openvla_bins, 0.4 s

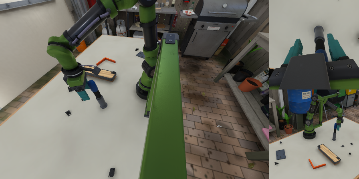R -242 14 451, -3 65 76, -26 -74 62, 64. Camera 540, 0 -62 -78

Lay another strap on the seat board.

71 140 156 120 184 170 93
